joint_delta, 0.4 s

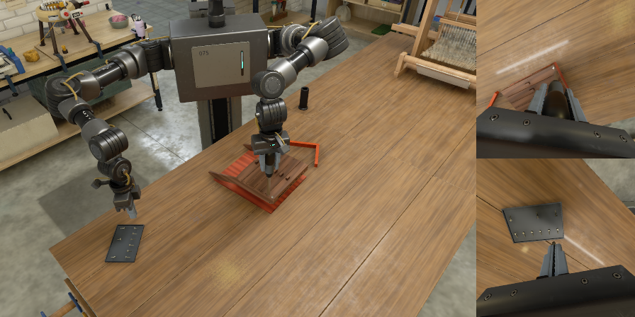R joints 98 45 -111 91 -72 6 50, 552 -372 92, 3 4 -100, -100 8 -2, 2. L joints 116 8 -118 91 -66 26 -8, 545 88 215, 0 0 -100, 0 -100 0, 35. Torso joints 684. Base. Camera 1377 -139 1008, -74 11 -66, 17 98 -3

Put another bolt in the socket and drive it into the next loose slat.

R503499525630599488267498 L497500498496502501497490 T499 B500500500
